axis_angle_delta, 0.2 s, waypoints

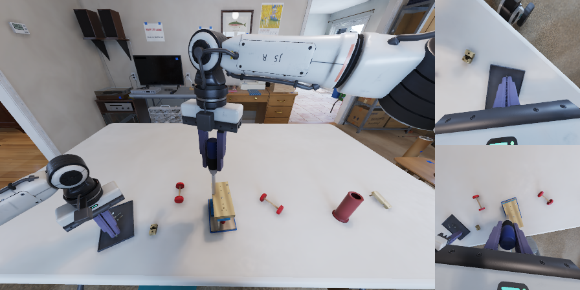R 467 12 238, 0 0 -100, -35 -94 0, 30. L 399 331 15, 0 0 -100, -73 69 -1, 2. Base. Camera 158 0 497, 84 0 -54, 0 -100 0

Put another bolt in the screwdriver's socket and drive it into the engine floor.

right position: 0.1 0.0 -0.8; rotation: -0.18 0.87 0.47 0.2; gripper: 0.0
left position: 0.0 0.0 -0.1; rotation: -0.05 1.00 0.07 0.2; gripper: 0.0
base: 0.0 0.0 0.0
